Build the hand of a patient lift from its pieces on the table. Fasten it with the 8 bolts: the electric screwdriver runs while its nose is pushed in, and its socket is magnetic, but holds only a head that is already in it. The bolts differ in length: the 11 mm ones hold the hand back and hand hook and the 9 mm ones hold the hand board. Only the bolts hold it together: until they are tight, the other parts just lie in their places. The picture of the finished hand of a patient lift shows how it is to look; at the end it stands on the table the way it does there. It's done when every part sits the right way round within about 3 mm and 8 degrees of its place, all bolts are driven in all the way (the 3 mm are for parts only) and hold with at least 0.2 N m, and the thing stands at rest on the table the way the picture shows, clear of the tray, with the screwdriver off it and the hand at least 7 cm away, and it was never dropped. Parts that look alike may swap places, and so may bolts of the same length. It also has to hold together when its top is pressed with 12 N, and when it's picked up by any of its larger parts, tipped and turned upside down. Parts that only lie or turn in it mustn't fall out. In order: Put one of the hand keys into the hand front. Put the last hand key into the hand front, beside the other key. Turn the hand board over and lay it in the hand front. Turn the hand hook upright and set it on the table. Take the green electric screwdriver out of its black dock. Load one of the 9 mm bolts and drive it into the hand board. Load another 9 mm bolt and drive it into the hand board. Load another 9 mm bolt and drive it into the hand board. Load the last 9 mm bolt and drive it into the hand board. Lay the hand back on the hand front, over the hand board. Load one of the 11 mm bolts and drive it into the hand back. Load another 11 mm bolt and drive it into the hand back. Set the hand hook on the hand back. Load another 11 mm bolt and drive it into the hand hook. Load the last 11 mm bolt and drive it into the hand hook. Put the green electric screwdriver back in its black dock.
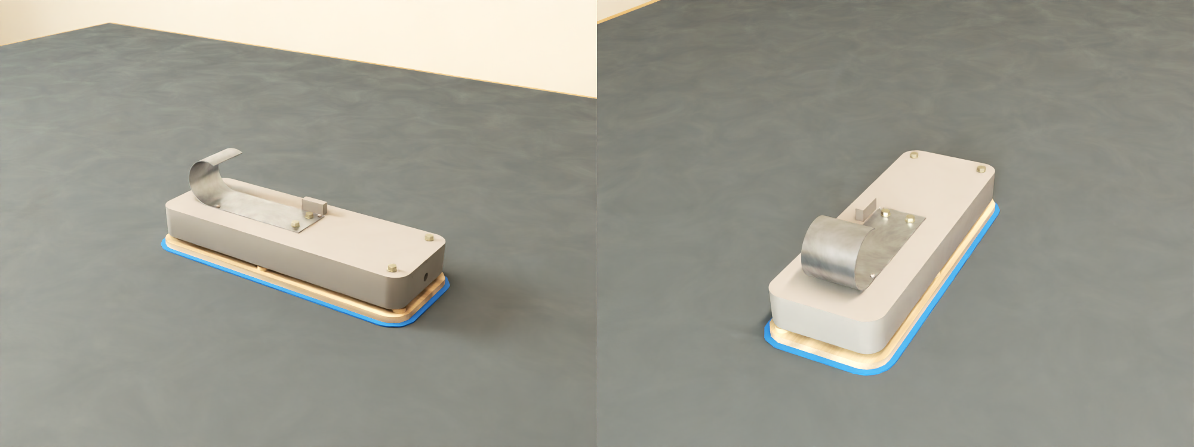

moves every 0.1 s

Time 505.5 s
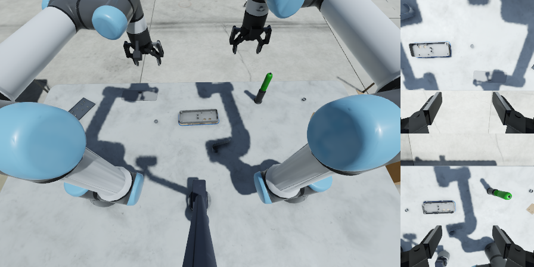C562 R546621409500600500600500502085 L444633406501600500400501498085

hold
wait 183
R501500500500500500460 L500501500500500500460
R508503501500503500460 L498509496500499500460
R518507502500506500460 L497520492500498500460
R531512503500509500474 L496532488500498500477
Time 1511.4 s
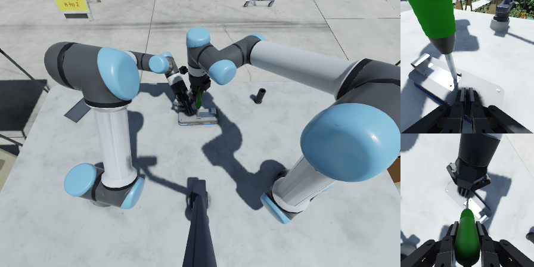C562 R497660384499600500565500576031 L485697390541561433414501448006

hold
hold
hold
hold
hold
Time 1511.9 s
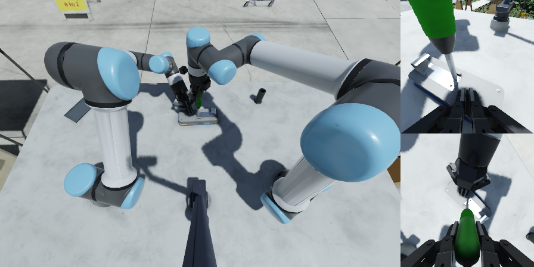C562 R497660384499600500565500576031 L485697390541561433414501448006

hold
hold
hold
hold
hold
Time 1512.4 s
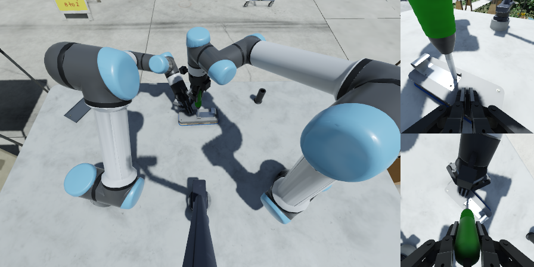C562 R497660384499600500565500576031 L485697390541561433414501448006

hold
hold
hold
hold
hold
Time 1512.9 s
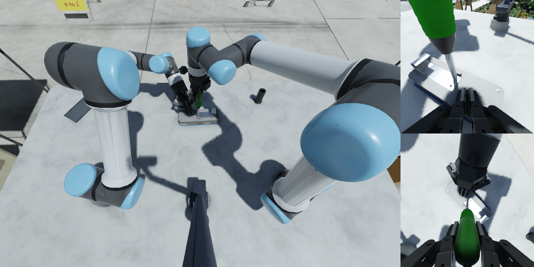C562 R497660384499600500565500576031 L485697390541561433414501448006

hold
hold
hold
hold
hold
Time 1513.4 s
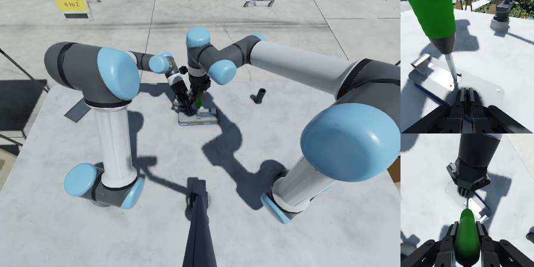C562 R497660384499600500565500576031 L485697390541561433414501448006

hold
hold
hold
hold
hold
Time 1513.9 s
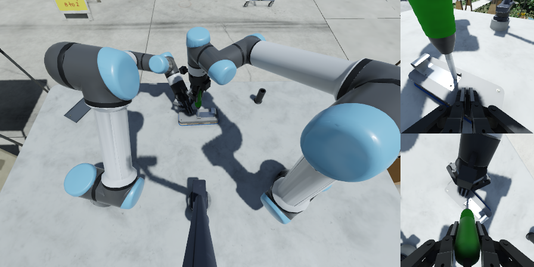C562 R497660384499600500565500576031 L485697390541561433414501448006

hold
hold
hold
hold
hold
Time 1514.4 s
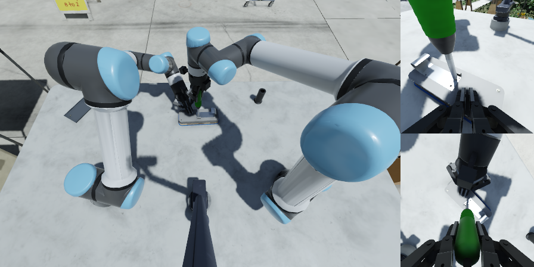C562 R497660384499600500565500576031 L485697390541561433414501448006

hold
hold
hold
hold
hold
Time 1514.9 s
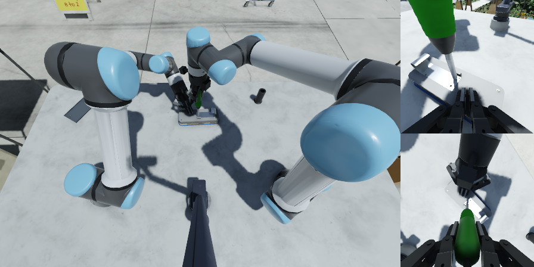C562 R497660384499600500565500576031 L485697390541561433414501448006

hold
hold
hold
hold
hold
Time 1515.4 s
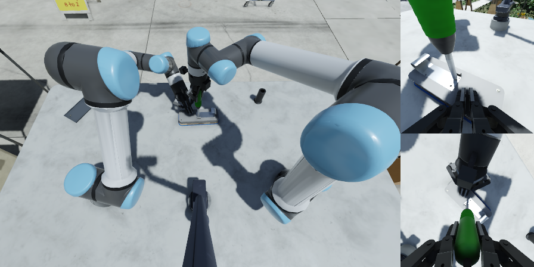C562 R497660384499600500565500576031 L485697390541561433414501448006

hold
hold
hold
hold
hold
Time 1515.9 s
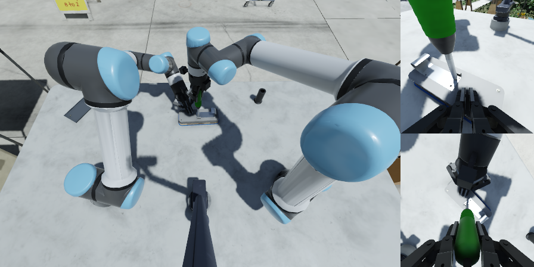C562 R497660384499600500565500576031 L485697390541561433414501448006

hold
hold
hold
hold
hold
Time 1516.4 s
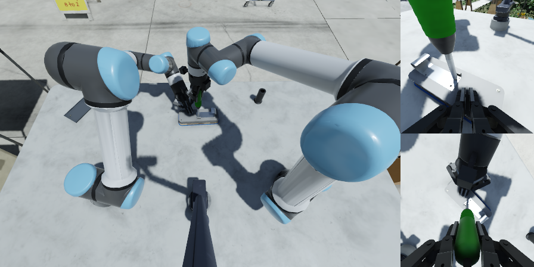C562 R497660384499600500565500576031 L485697390541561433414501448006

hold
hold
hold
hold
hold
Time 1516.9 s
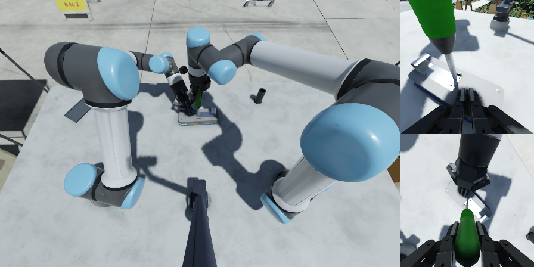C562 R497660384499600500565500576031 L485697390541561433414501448006

hold
hold
hold
hold
hold
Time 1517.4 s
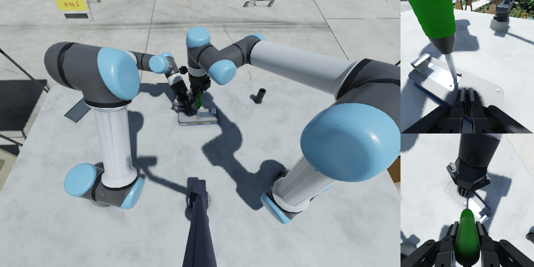C562 R497660384499600500565500576031 L485697390541561433414501448006

hold
R500498500 L501500499
R500494500 L501492500
R500490500 L501481500
R500485500 L501470500
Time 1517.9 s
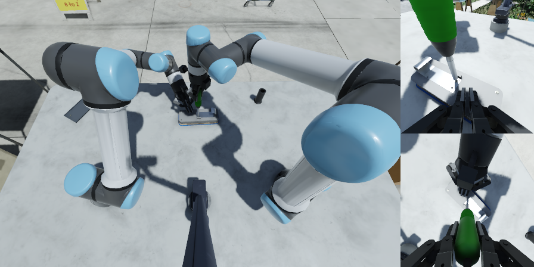C562 R497658384499600500565500576031 L486693390541561433414501448006

R499481500 L497466499501499501500
R499474501 L483476500501495503500
R499471501 L468490500501491506500
R499477501 L457500499501488508500
R499485501 L451503499502486510500
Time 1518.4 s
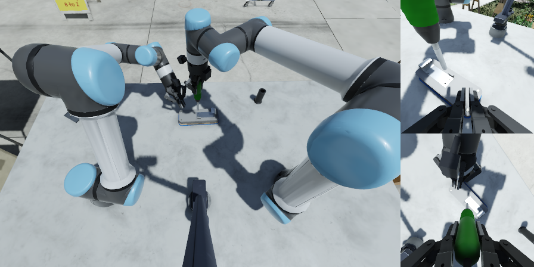C562 R496646384499600501565500576031 L474683389544566439422495438006

R499492501 L447504500502485511500
L446502501501484511500
L447501499501484511500
L446501498502483512500
L447502499502483512500
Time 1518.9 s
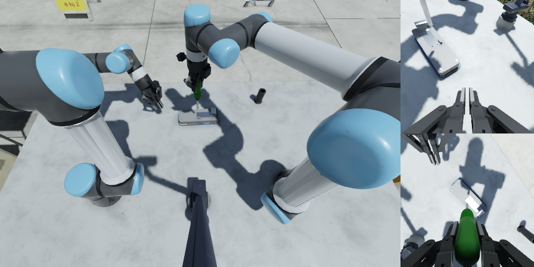C562 R496644385499600500565500576031 L445684389546576455446484417006

L446503501501483511500
L445504500500483511500
L443503498500482511500
L444504498500482511500
L445505500500482512500
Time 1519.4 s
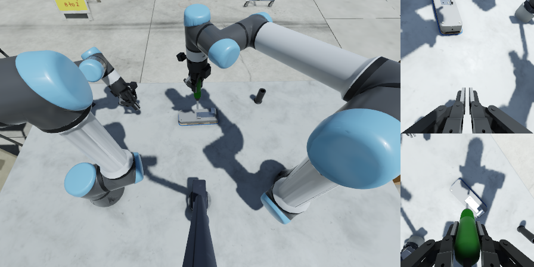C562 R496644385499600500565500576031 L415686388544585471480477405006

L446504502500481512500
L447503502500481511500
L446503501500481511500
L445504500500480511500
L446503499500480511500
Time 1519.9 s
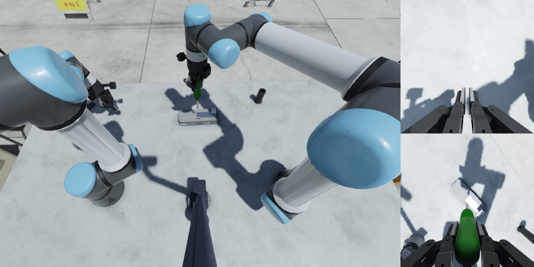C562 R496644385499600500565500576031 L386688389535592485520477405006

L447503499500479511500
L447503499499479510500
L444503500499479510500
L444504501499479511500
L446505501500479510500
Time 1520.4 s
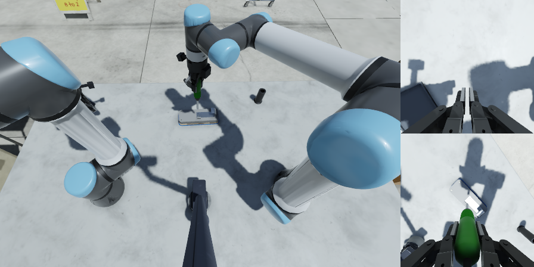C562 R496644385499600500565500576031 L356690388522597495559482421006

L445505501500478510500
L445504501499478510500
L446504499499478510500
L448505498500479510500
L455507498500481509500
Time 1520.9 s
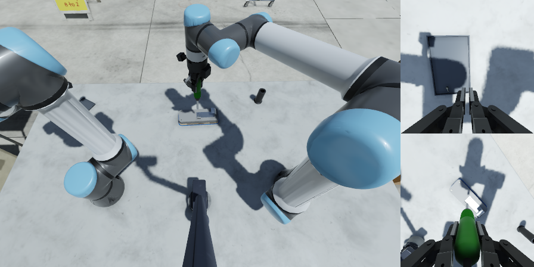C562 R496644385499600500565500576031 L330692388508600499586492449006

L462510498500484507500
L478515499500491505500
L490517500500496503500
L497511501
R501499500
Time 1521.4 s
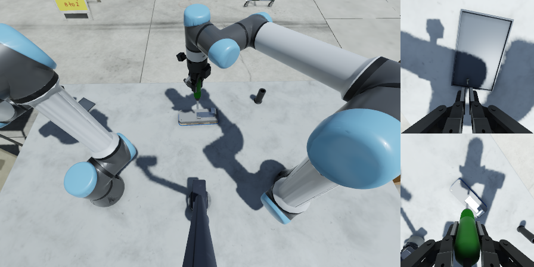C562 R496644385499600500565500576031 L316699387500600500594500467006

hold
R500499500
hold
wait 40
L500501500500500500505
L502503503
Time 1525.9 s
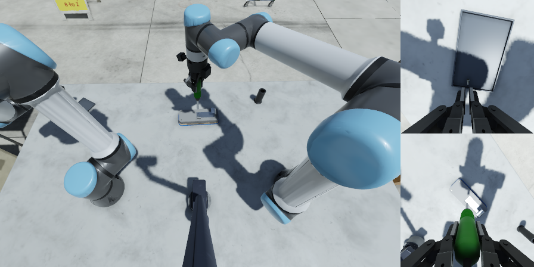C562 R496644385499600500565500576031 L316699387500600500594500467011

L504507506500501500500
L503509507
L501509505
L501508503
L501507501
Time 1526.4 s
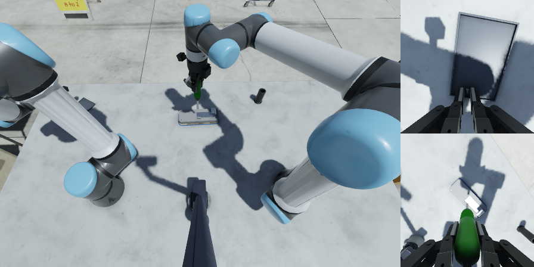C562 R496644385499600500565500576031 L317703390500600500594500466011

L500505500
L500505500
L500504500
hold
L500500500500500500494
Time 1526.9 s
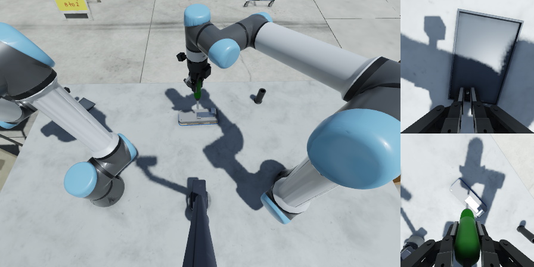C562 R496644385499600500565500576031 L318705390500600500594500466011

L500500500500500500494
L500501500500500500493
hold
hold
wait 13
L501500501
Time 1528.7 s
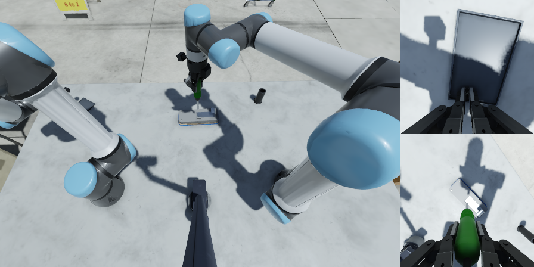C562 R496644385499600500565500576031 L318705390500600500594500466006

L502500503
L502499505
L503499506
L503499506
L503499504
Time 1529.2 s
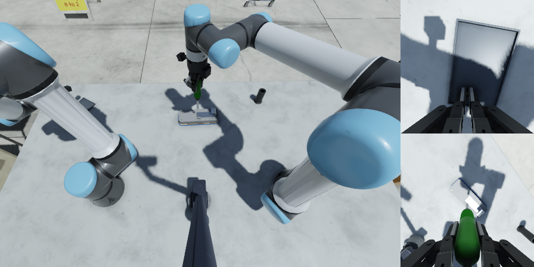C562 R496644385499600500565500576031 L319705393500600500594500466006

hold
L500500501
hold
L500500500
hold
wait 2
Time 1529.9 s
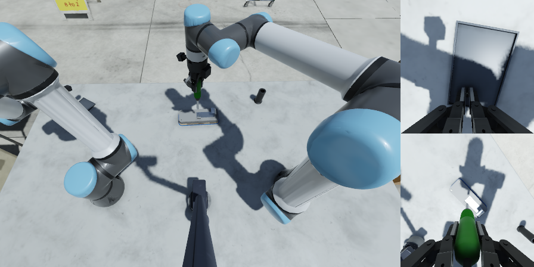C562 R496644385499600500565500576031 L319705393500600500594500466006

L500500500500500500514
L500500500500500500504
hold
hold
hold
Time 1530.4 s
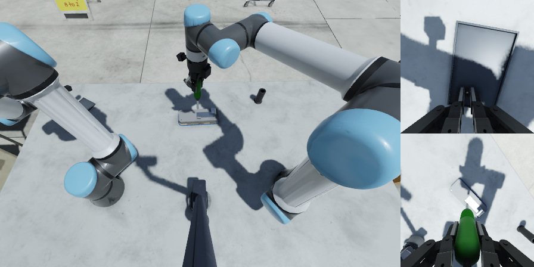C562 R496644385499600500565500576031 L319705393500600500594500466010

L500496499
L499490498
L498487495
L498488491
L498492492
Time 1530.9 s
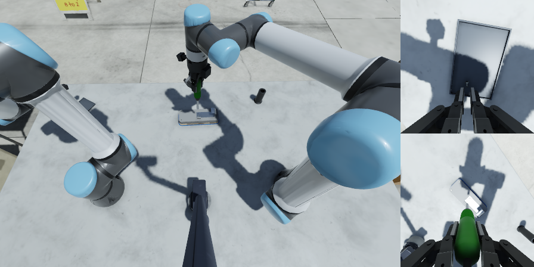C562 R496644385499600500565500576031 L319700391499600500594501466010

L499497496
hold
L500500500500500500503
L500500500500500500503
L500500500500500500495
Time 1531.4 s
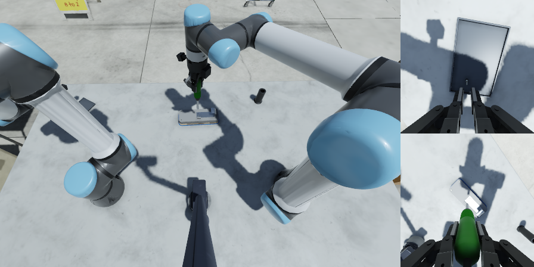C562 R496644385499600500565500576031 L319699390500600500594500466013

hold
hold
hold
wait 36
L500501500500501500500
L500504500
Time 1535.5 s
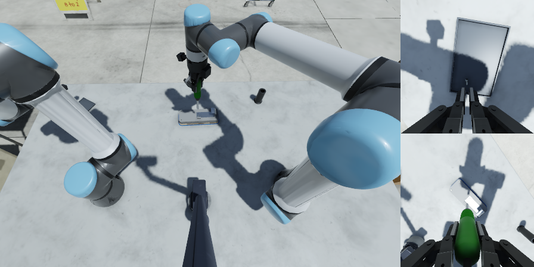C562 R496644385499600500565500576031 L318700390500600500594500465007

L499505501500501500500
L499505501500502500500
L500505501
L500506500500501500500
L500505500500501500500
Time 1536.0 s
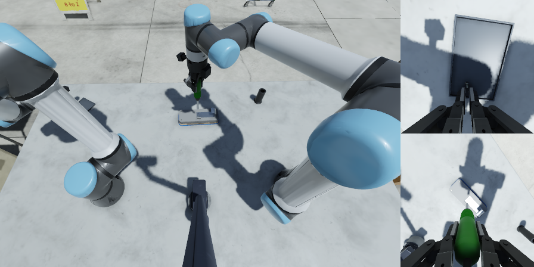C562 R496644385499600500565500576031 L318703390500600500593500463007

L500505499
L500504500
L499503500
L499502501
L500502501
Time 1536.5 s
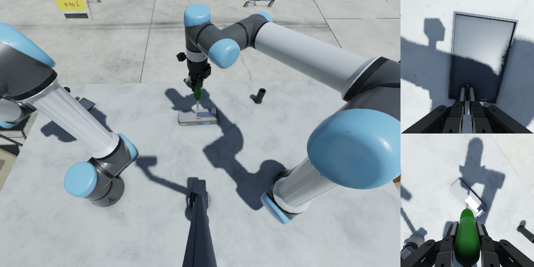C562 R496644385499600500565500576031 L318705390500600500593500463007

L500502500
L500502500
L500502500
L500502500
L500502500
L500500500
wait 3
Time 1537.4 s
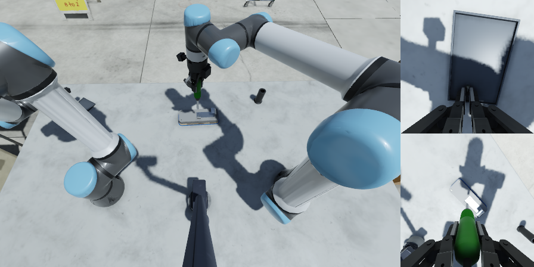C562 R496644385499600500565500576031 L318705390500600500593500463007

hold
hold
hold
hold
L500501500500500500495
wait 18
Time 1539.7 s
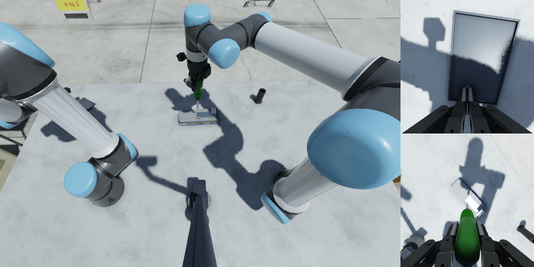C562 R496644385499600500565500576031 L318705390500600500593500463002

hold
hold
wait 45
L500500500
R495495501500502500500 L500493501
R487489502500505500500 L500484501
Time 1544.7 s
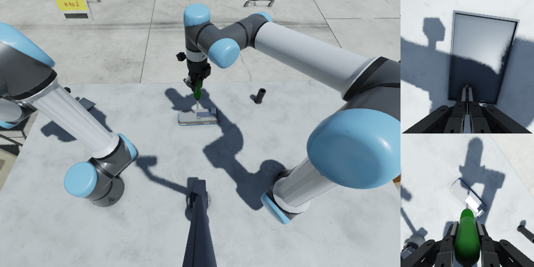C562 R495644385499600500566500576031 L318704390500600500593500463002

R476485502500508500500 L505476501500503498500
R466483502500511500500 L514472500501506495500
R460482504500512500500 L529477500502511489500
R456482506500513500500 L544486500503517483500
R455482508500514501500 L552492500505519480500
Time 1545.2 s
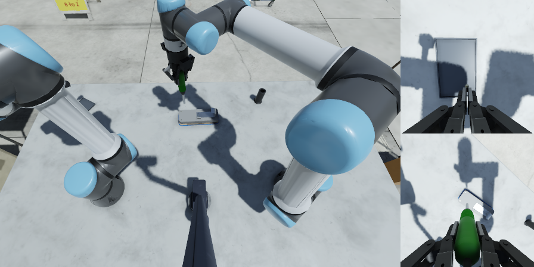C562 R477635387500600501580499561031 L330693391514599502584489448002

R455481508500514501500 L554492500506519479500
R455481507500513501500 L555492501507518478500
R455483507500513500500 L554491502508517479500
R454481507500514500500 L552489502509516479500
R454480507500514501500 L551488501509515479500
